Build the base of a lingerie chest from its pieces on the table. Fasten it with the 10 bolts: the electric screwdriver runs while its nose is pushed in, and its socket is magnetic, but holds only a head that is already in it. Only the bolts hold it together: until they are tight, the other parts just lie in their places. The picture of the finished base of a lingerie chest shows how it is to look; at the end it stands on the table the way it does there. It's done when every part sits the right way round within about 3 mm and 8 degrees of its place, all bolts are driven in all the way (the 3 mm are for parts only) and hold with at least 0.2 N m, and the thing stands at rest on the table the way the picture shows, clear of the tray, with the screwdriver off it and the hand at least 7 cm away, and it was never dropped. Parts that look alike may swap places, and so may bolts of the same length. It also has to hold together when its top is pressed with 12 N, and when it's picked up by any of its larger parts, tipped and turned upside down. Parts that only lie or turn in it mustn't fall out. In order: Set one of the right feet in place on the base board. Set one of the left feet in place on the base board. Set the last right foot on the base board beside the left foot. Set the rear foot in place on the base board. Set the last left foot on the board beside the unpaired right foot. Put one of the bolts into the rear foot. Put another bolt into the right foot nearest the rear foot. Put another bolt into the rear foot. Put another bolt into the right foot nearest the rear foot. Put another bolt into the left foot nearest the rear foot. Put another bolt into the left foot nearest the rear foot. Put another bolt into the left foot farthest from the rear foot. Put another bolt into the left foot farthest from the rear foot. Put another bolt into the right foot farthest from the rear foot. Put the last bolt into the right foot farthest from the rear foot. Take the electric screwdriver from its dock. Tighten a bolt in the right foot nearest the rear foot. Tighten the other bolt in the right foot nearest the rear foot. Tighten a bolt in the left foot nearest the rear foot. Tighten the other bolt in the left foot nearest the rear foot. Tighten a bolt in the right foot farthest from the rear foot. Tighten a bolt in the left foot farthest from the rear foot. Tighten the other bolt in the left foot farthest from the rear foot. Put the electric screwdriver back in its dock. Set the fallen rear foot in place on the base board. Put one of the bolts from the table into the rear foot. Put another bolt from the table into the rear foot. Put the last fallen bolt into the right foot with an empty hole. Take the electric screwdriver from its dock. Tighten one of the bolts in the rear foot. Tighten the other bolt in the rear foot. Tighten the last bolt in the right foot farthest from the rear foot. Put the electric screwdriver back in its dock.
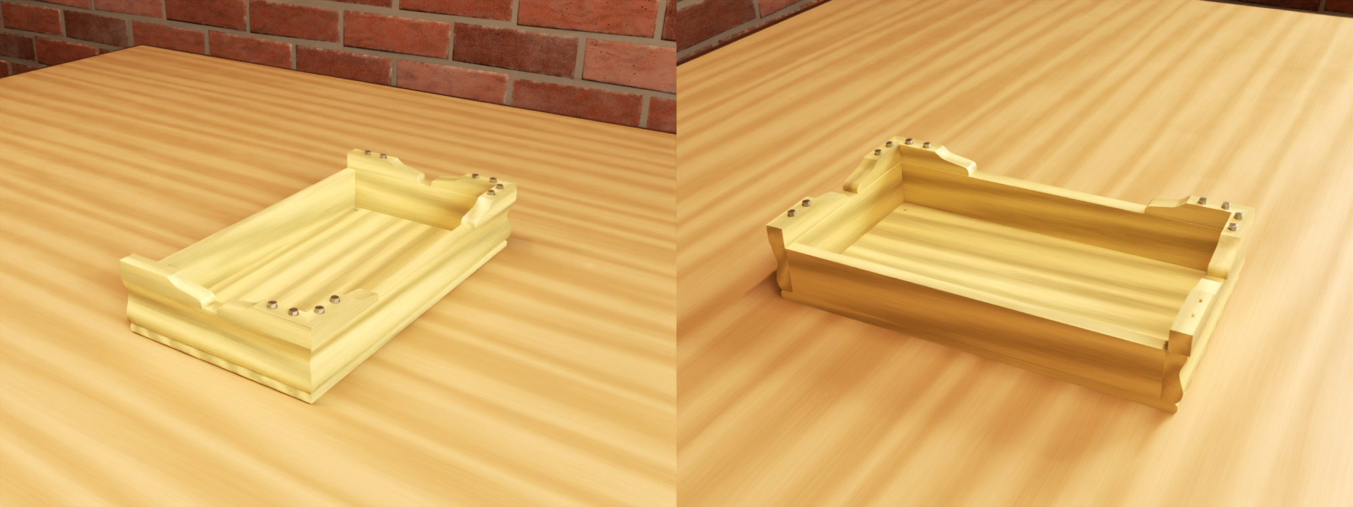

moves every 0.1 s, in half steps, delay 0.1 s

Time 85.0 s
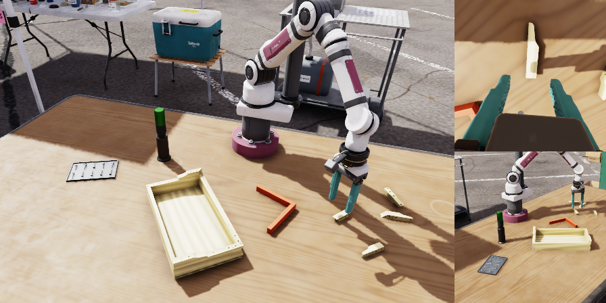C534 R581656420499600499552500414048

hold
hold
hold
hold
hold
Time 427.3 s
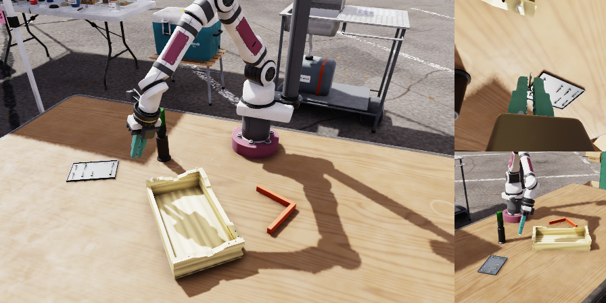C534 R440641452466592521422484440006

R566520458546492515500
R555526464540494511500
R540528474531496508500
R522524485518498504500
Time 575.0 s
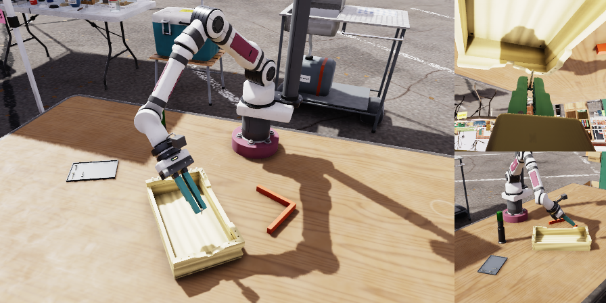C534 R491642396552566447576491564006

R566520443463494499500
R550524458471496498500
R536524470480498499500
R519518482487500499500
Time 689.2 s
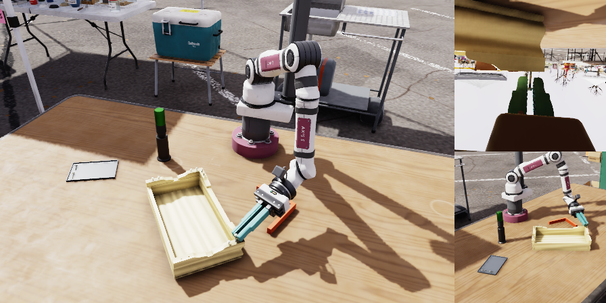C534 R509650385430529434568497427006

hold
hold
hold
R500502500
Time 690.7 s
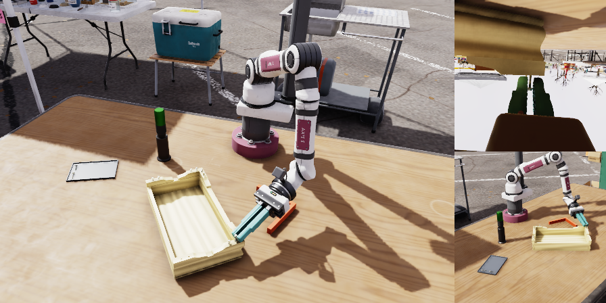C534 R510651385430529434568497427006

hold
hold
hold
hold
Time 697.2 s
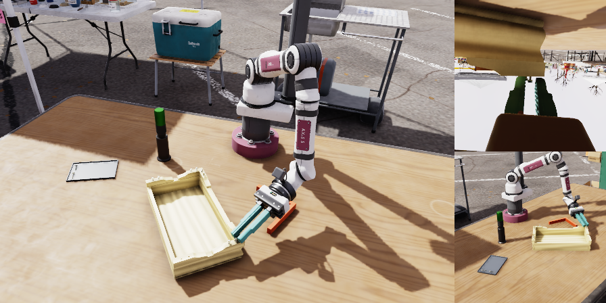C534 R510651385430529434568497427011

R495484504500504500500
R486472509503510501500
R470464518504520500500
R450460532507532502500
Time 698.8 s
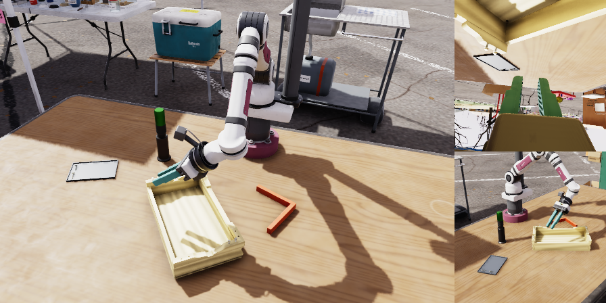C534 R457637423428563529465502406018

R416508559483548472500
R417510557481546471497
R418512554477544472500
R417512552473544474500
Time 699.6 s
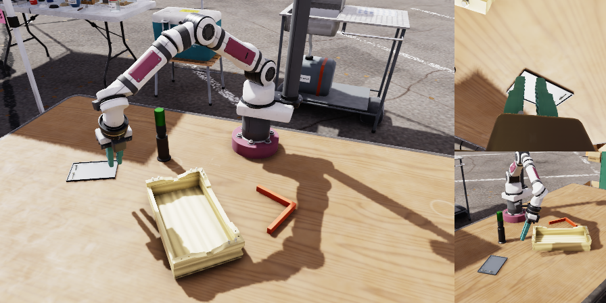C534 R423642445482594529416501445012

R414520543458534484500
R411522542455532487500
R412526539452530490500
R412532537449528496500
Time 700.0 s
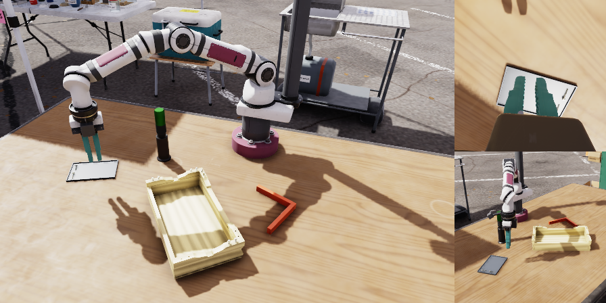C534 R406646454498600502406499467012

R413538535449526500500
R419544530448522504500
R431548526453520507500
R448546520465516509500
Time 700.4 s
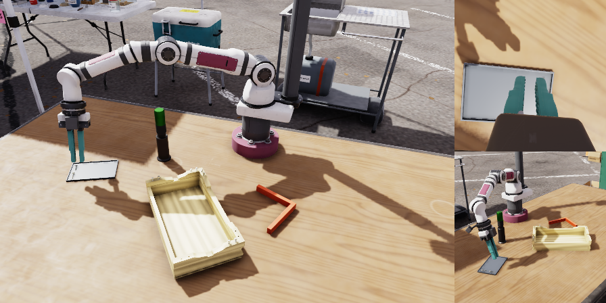C534 R389653461496594467401491486012

R464542511475510507500
R482532504485504506500
R494522500
hold
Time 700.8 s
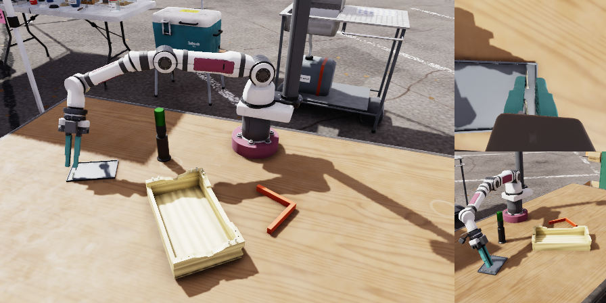C534 R383660463490588453401486494012

R499504498500500500500
hold
hold
hold
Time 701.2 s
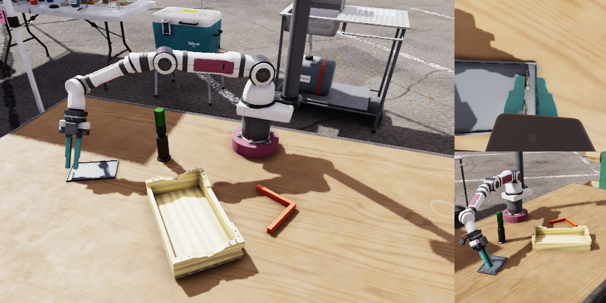C534 R383661463490588453401486494012

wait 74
R500506500500502500500
R498516501
R497522499500502500500
R499520498
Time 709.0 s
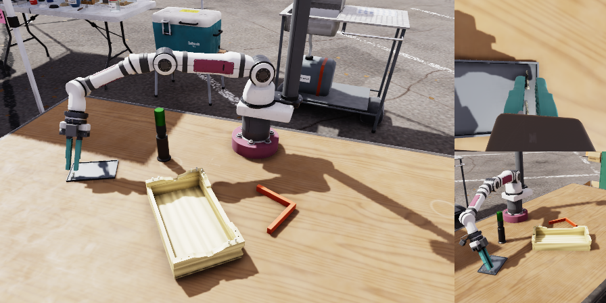C534 R382663463490588453401486495012

R500514500
R500506500
R502502499
R506500500
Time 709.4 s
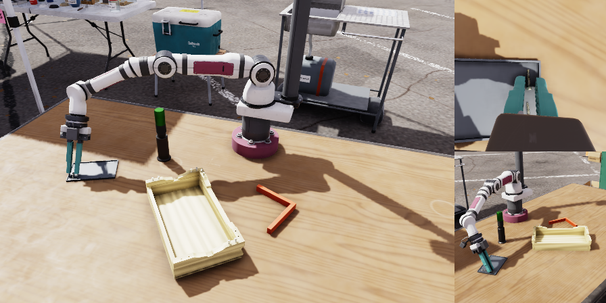C534 R382666463490588453401486495012

R507500502
R507500502
R504502500
R502506499
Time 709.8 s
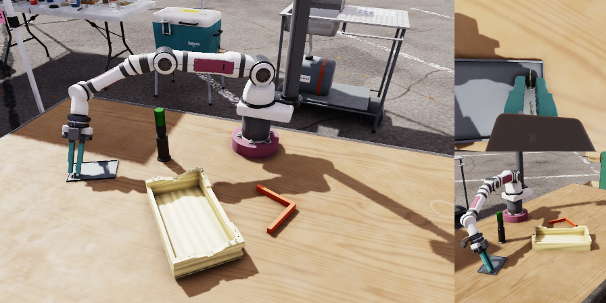C534 R384666463489588453401486495012

hold
R500504500
R500504500500500500495
hold
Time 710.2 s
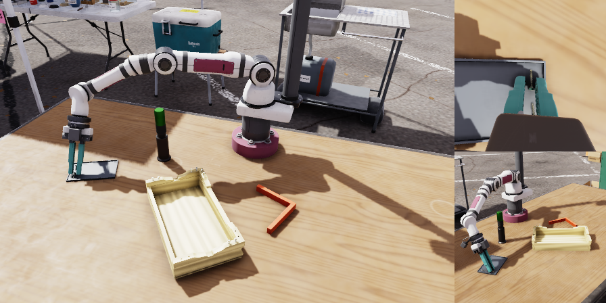C534 R384666463490588453401486495012

hold
R500502500500500500497
hold
hold
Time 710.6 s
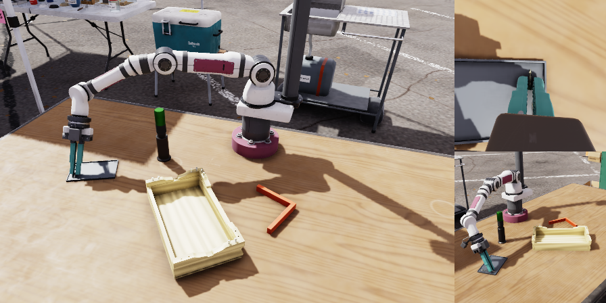C534 R384666463490588453401486495006

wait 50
R500500500500502500500
R502490499
R507478495498506494500
R519462489497512486500
R535450480496520478500
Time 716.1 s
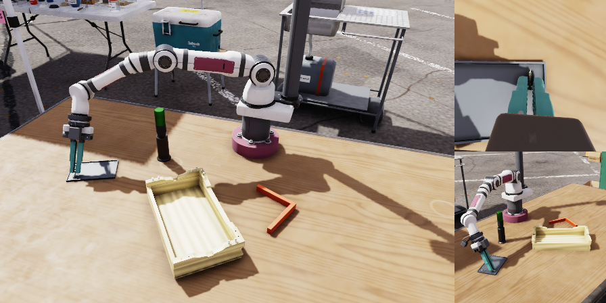C534 R385664462490588453401487497006

R553444470493528471500
R568446459493536464500
R581454453493538460500
R589460447495538457500
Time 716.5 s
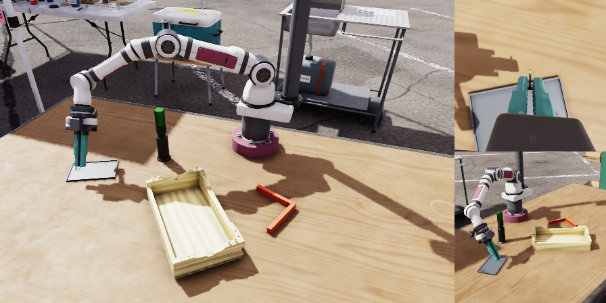C534 R394654457496587450402506517006

R591466447496538456500
R593472446498538454500
R595476445500538453500
R595480445500536453500
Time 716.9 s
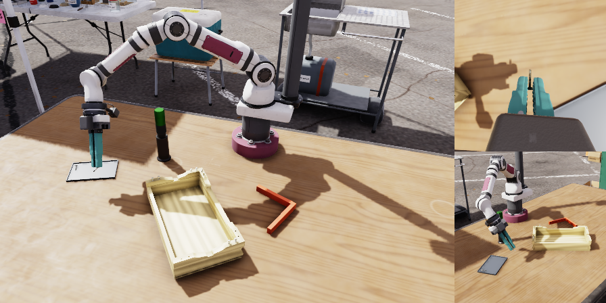C534 R412647446507584447416533542006

R597482445502536454500
R597484446504536454500
R595486447504536454500
R595486445506534453500
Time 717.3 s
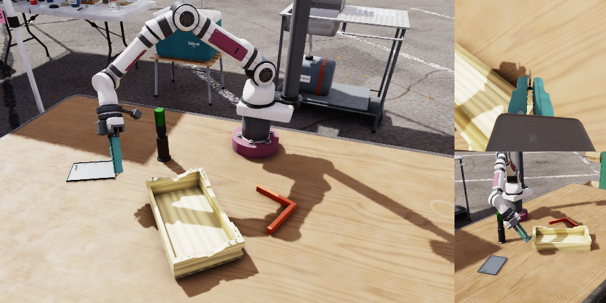C534 R431643435518581444444555562006

R595488445508534452500
R595490447508534452500
R597492446510534452500
R595492447510532453500
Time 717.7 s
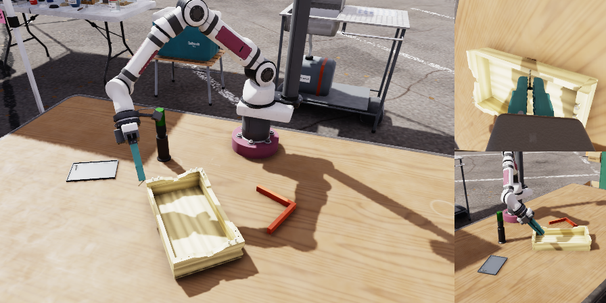C534 R450641424529576442481564574006

R595494447512532453500
R597496445514532452500
R596498443516530451500
R594500443516530451500
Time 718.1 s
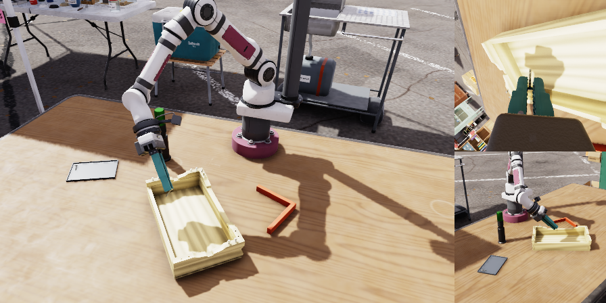C534 R470640413538570440519557580006

R595502445518528452500
R595504445520528452500
R595506445520528452500
R591510447521526454500
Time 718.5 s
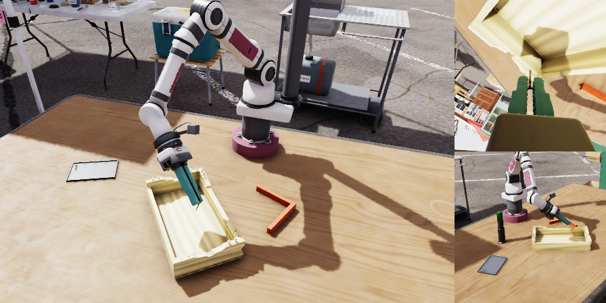C534 R489641401548564440551535579006

R584516451520524456500
R573522460518520461500
R553524471515514471500
R535522480510510481500
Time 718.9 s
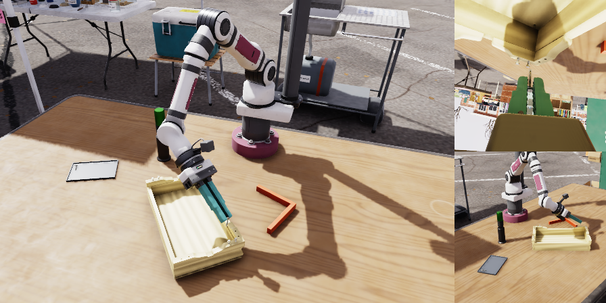C534 R506644391556557440570505571006

R517518489505506490500
R507512497
hold
hold
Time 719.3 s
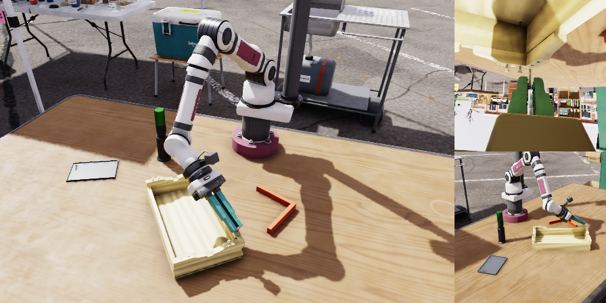C534 R511648389559554440574496568006

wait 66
R500502500
R500506500499500498500
R501506502
R501506502
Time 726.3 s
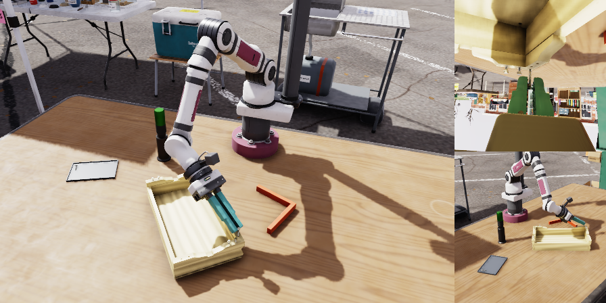C534 R511649389559554440574496568006

R500504500
R502504499
hold
hold
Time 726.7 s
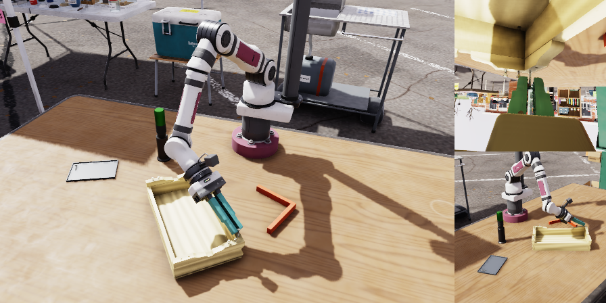C534 R511650389559554440574495568006

R501500502
R498500501
hold
hold
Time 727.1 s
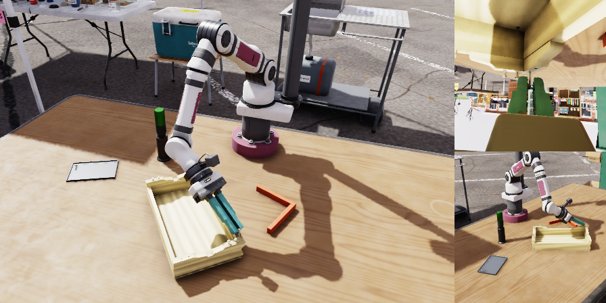C534 R511650389559554440574495568006

R500502500
R500504500
R500504500
hold
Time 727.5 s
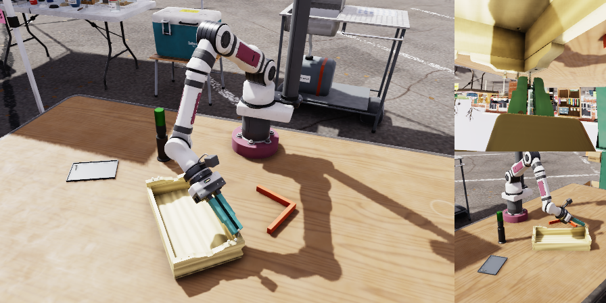C534 R511650389559554440574495568006

hold
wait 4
R500502500
R500504500
R500504500
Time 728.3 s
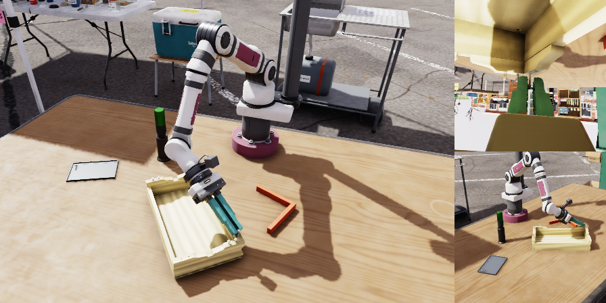C534 R511651389559554440574495568006

R500504500498500501505
hold
hold
hold
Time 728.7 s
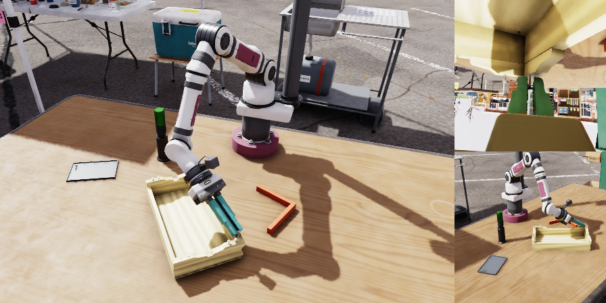C534 R511651389559553439574496568011

hold
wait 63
R498494501
R497486503
R487478511496496508500
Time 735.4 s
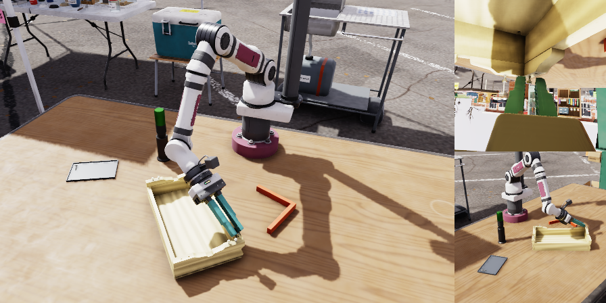C534 R511651389559553439574496568011

R473470519491492516504
R453466528488486526500
R434470542485482533500
R419478552481478541500
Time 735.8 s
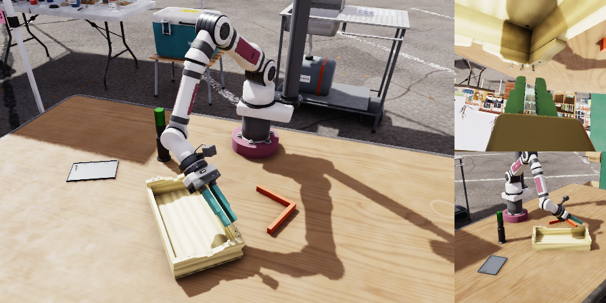C534 R505645393556556439570507571015

R412484555480474544497
R408490556481472546500
R405496559483470547507
R405500559484470549500
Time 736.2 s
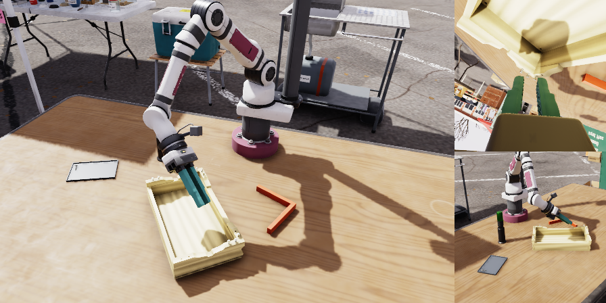C534 R488641404549563440551536579014

R403500560486470548500
R403502560488468547500
R403502560488468547500
R404504562490466547500
